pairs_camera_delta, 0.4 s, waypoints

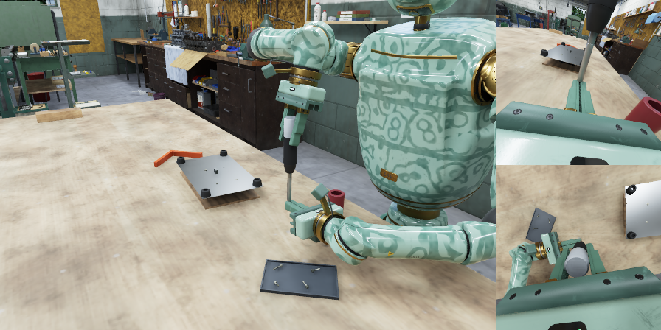R 93 -61 829, -21 95 24, -48 -32 82, 31. L 104 98 884, -48 -22 85, 88 -19 44, 1. Base. Camera 1251, -2 -93 -37

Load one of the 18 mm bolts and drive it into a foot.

R: position x=+0 y=+1 z=+0 grip=-31 | L: position x=+0 y=-1 z=+0 rotation rx=+0.5 ry=+0.0 rz=+0.0 grip=+12 | base forward=+0 left=+0 turn_left=+0.0
